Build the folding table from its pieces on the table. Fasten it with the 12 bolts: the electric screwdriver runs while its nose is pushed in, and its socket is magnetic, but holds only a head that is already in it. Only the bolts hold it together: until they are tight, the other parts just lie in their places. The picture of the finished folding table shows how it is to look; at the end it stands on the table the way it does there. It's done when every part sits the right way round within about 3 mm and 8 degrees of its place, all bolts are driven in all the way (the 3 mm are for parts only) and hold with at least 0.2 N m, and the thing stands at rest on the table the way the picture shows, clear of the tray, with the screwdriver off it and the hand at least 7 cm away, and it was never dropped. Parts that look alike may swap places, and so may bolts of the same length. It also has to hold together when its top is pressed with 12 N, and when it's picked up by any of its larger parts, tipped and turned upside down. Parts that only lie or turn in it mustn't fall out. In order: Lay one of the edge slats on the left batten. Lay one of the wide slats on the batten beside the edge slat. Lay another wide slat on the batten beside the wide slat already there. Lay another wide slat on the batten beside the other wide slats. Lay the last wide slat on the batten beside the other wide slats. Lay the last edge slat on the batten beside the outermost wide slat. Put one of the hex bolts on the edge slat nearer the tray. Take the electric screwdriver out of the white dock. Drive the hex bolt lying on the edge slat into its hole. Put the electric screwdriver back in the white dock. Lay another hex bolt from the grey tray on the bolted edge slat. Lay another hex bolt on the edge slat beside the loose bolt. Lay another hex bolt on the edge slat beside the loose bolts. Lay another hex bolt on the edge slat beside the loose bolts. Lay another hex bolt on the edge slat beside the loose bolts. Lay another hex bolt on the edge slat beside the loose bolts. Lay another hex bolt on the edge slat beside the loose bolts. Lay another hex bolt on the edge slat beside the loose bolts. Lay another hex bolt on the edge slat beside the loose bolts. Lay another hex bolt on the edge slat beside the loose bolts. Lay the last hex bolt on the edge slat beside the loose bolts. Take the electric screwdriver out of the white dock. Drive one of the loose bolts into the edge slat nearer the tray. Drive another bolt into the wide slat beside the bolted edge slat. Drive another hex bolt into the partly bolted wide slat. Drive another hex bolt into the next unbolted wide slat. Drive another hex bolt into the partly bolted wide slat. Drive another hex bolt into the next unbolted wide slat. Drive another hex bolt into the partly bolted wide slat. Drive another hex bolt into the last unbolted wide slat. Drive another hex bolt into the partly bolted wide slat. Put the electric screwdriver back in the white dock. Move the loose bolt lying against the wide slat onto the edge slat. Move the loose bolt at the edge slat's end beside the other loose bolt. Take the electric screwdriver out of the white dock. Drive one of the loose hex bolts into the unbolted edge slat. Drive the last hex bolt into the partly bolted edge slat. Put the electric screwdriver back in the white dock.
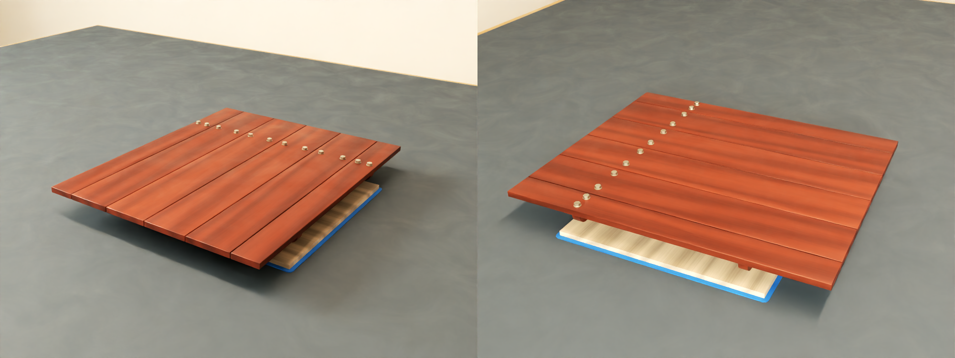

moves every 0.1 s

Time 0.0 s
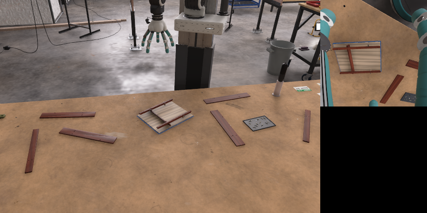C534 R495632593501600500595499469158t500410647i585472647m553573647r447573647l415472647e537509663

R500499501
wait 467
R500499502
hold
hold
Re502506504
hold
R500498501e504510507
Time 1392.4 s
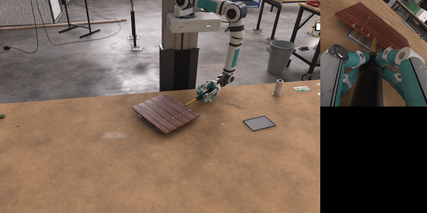C534 R561704575425517436442531576026t500476645i518493644m510515644r486516645l476492645e605592618

R501497503t498525485
R502496504t498525484
R505495506t498525484
R509495509t498525484
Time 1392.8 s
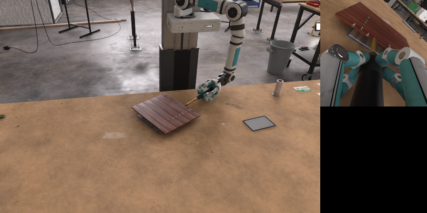C534 R562703577425518436443531576026t500476645i518493644m510515644r486516645l476492645e606590620

R512496511t498525484
R514497511t498525484
R510498508t498525484
Rt498525484
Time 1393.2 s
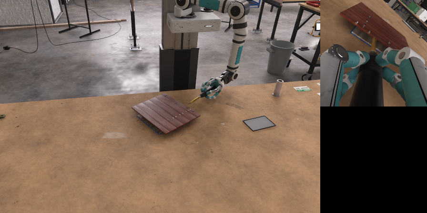C534 R567702581425518436442531576026t500476645i518493644m510515644r486516645l476492645e610590624

Rt498525484
Rt498525484
Rt498525484
Rt498525484
Rt498525484
Rt498525484
Rt498525484
Rt498525484
Rt498525484
Rt498525484
Rt498525484
Rt498525484
Rt498525484
Rt498525484
Rt498525484
Rt498525484
R498497500501500499500t498525484
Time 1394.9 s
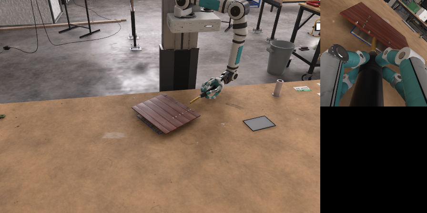C534 R567702581425518436443531576026t500476645i518493644m510515644r486516645l476492645e610590624

R495492497502500497500t498525484
R490485491505500494500t498525484
R484478484508500490500t498525484
R479473479510500488500t498525484m495494496
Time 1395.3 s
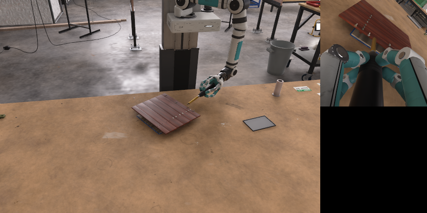C534 R564698577427528438445530578026t500476645i518493644m510515644r486516645l476492645e605578619

R476469478511500486500t498525484
R476468478511500485500t498525484
R476468478511501484500t498525484i479498488
R475469477509502484500t498525484
